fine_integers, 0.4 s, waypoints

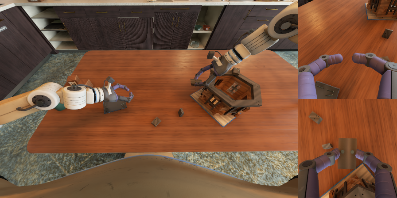R 455 -242 217, 8 49 -87, 99 -16 0, 21, tips 0 -19 145, 0 18 145. L 419 94 179, 51 -70 -50, -81 -59 0, 15, tips 0 16 130, 0 -16 131. Base. Head 0 55. Camera 95 0 579, 57 0 -82, 0 -100 0
45500,-24248,21700,-20959,-17801,-5536,2082,0,-1915,14474,0,1828,14527,41870,9418,17898,21298,-10796,12303,1526,0,1609,13004,0,-1577,13056,0,0,0,-1,9611

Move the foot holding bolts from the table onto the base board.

46557,-32499,22906,-19963,-18732,-5248,584,0,385,13388,0,-1573,12645,41888,9408,17954,21292,-10788,12312,1587,0,1604,13005,0,-1577,13069,4,7,3,15,9611
